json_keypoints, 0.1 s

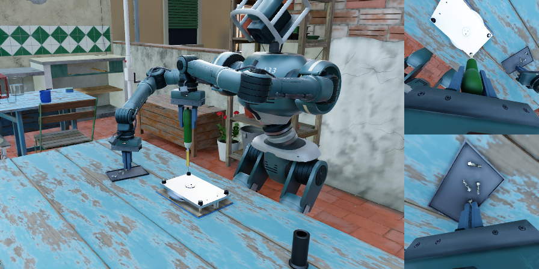R 470 -347 19, 0 -1 -100, 65 -76 1, 4. L 358 -98 228, 1 1 -100, 50 -87 0, 34. Base. Camera 1112 857 567, -62 -72 -30, -76 65 1
{"right": {"points": [470.1, -345.7, 138.7, 462.7, -337.6, 18.6, 478.0, -355.6, 18.8]}, "left": {"points": [356.5, -99.1, 347.9, 371.1, -121.9, 227.9, 344.3, -75.0, 227.9]}, "base": [0.0, 0.0, 0.000]}

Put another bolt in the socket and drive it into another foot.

{"right": {"points": [468.9, -344.7, 136.6, 462.3, -337.3, 16.6, 475.3, -352.5, 16.6]}, "left": {"points": [356.4, -99.0, 349.0, 362.6, -107.1, 229.0, 352.7, -89.7, 229.0]}}
